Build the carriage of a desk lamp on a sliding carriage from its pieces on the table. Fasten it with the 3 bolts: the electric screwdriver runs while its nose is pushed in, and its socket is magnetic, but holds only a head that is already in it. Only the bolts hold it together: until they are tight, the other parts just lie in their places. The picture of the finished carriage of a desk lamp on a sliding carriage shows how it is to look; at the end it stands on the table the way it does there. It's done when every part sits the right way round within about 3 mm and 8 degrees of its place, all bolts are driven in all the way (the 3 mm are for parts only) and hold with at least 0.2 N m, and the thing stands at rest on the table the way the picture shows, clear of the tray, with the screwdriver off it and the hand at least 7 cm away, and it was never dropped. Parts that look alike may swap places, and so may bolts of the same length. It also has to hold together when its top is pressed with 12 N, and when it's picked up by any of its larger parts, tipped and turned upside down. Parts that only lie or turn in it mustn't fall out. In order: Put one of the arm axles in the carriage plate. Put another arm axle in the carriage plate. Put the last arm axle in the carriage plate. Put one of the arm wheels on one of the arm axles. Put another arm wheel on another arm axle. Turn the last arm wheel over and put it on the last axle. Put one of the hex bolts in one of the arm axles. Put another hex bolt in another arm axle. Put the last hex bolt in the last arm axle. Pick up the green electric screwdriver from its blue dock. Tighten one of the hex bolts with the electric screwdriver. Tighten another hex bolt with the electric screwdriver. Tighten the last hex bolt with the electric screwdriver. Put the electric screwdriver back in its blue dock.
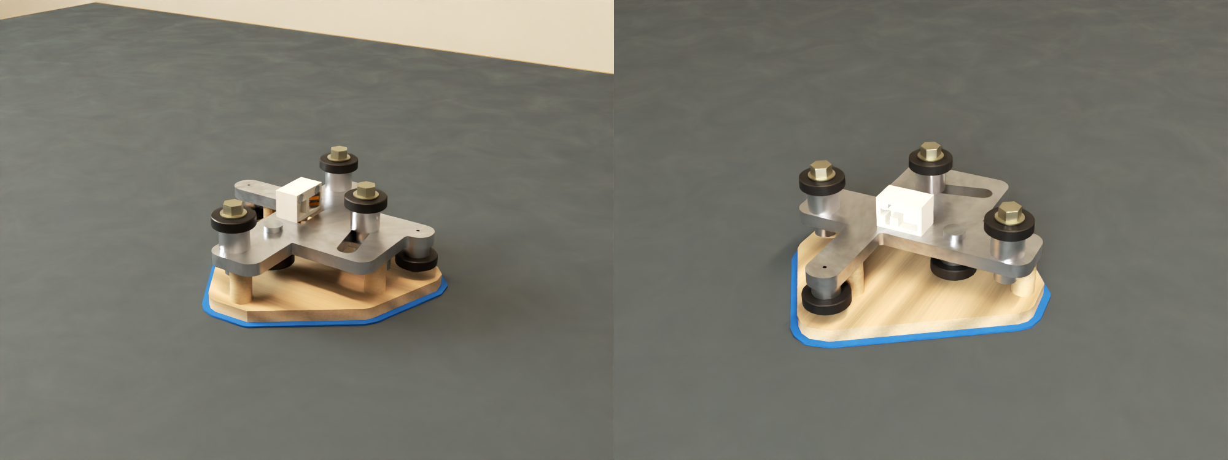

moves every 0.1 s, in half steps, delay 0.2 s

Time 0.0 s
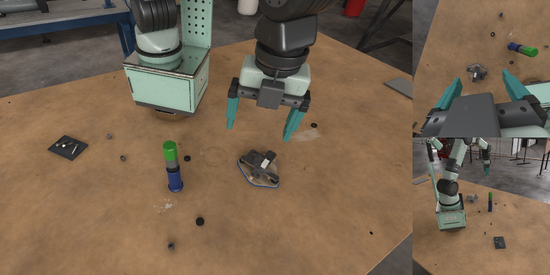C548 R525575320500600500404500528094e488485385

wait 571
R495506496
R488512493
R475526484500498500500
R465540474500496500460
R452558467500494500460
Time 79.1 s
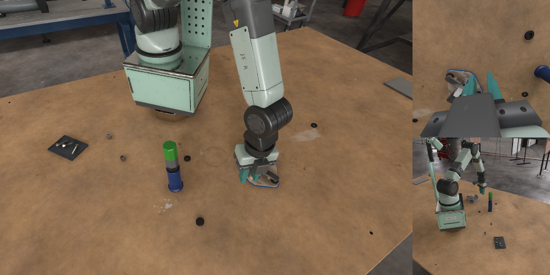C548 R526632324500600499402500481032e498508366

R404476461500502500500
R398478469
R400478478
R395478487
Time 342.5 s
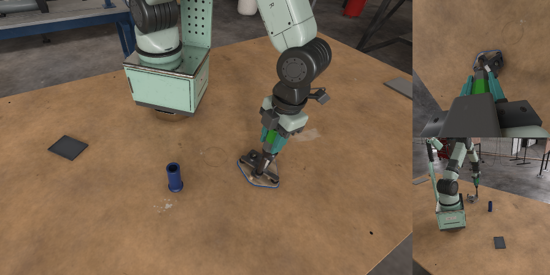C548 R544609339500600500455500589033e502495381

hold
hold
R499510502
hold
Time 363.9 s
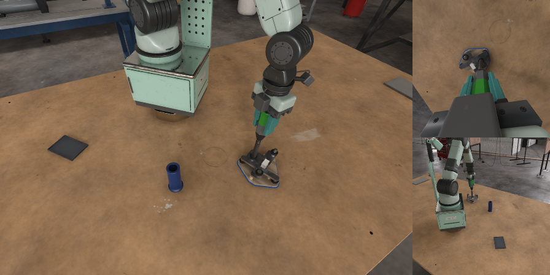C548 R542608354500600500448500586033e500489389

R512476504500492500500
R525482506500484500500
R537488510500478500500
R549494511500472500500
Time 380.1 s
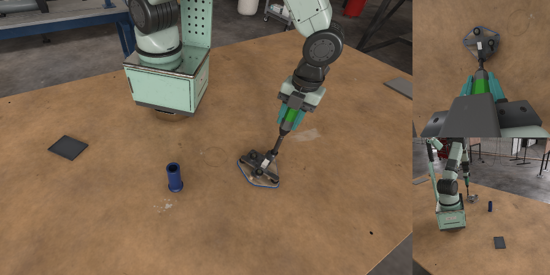C548 R561609359500600500420500560033e508495388

R479470494500502500500
R458470489500508500500
R440468483500510500500
R424464475500514500500
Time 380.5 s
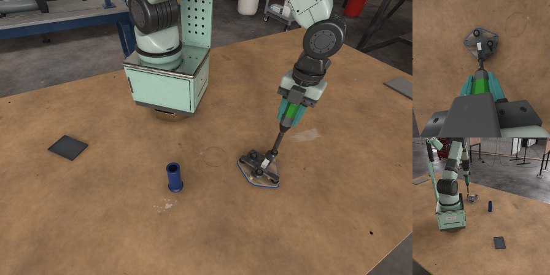C548 R558603358500600500420500561033e503490389

R416464472500516500500
R410466470500516500500
R404470468500516500500
R404474468502516501500
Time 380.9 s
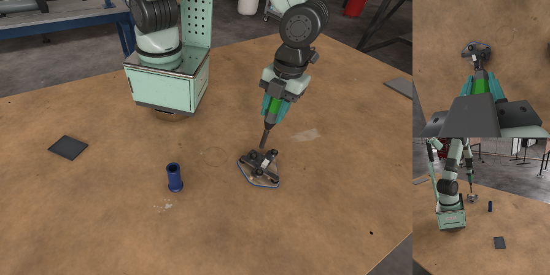C548 R538595352501600500429501570033e491483392

R401478469502516501500
R398484469500516500500
R401488469500518500500
R406494469499518502500
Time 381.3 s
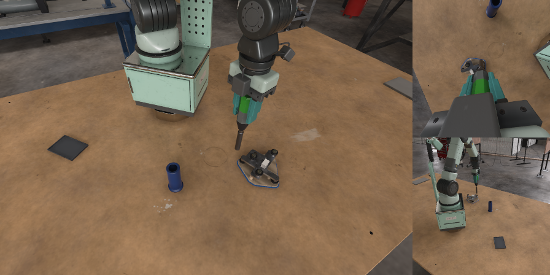C548 R517591345501600500438500578033e480478395

R406498469499516502500
R406504469500516500500
R404508471500518500500
R418512476500514500500
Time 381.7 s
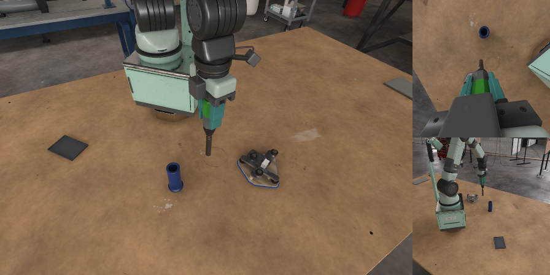C548 R498590340500600500447500585033e472477394

R431514479500512500500
R454512485502508501500
R472508494500504503500
R485504496499502502500
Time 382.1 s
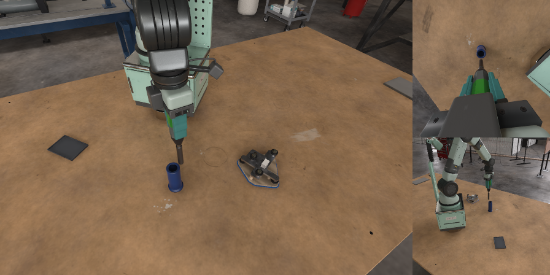C548 R482593335501600500456500590033e468478391

R496500499
hold
hold
hold
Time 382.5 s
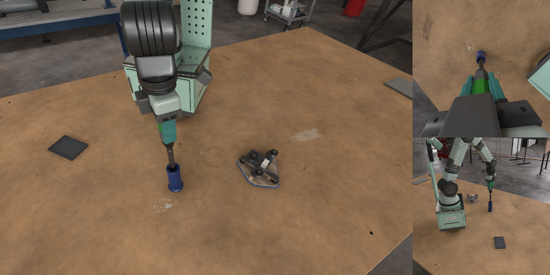C548 R479594334500600500457500590033e467478391

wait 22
R500502500
R500506500
R500518500
R501532498
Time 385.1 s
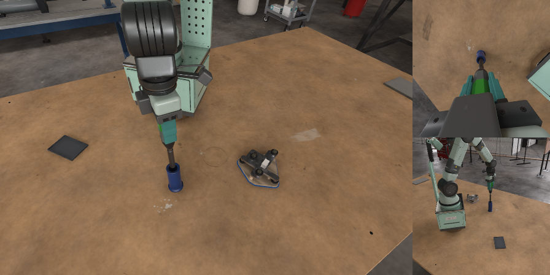C548 R479595334500600500457500590033e468478390

R498548499
R498558499
R498562499
R500564500
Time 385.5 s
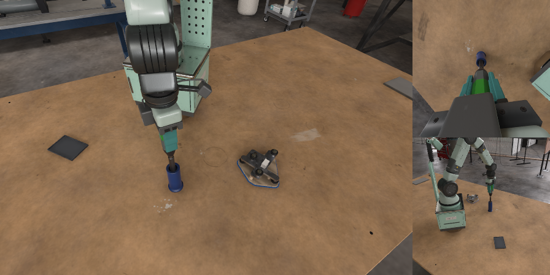C548 R479605334500600500457500590033e469482383

R502558501
R502546501
R500530500
R499518502
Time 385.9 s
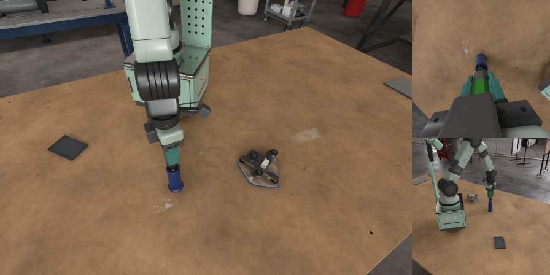C548 R479618334500600500457500590033e471489375

R500510500
hold
R500500500
hold
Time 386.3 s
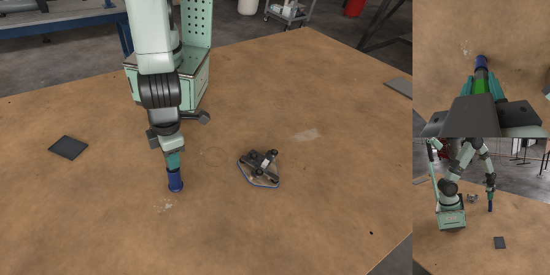C548 R479621334500600500457500590033e471491373

hold
hold
hold
R500502500500500500521
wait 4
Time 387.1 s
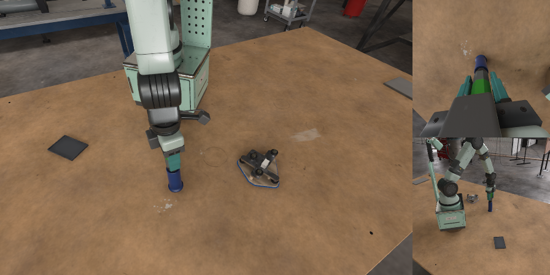C548 R479621334500600500457500590054e471491373

R500494500
R500488500
R500474500
R499458502
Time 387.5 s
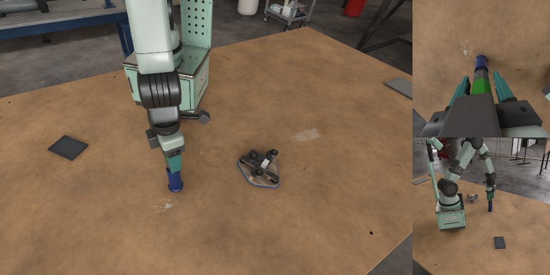C548 R479620334500600500457500590054e471490373

R500442500
R500432500e482466544
R501434498
R500440500
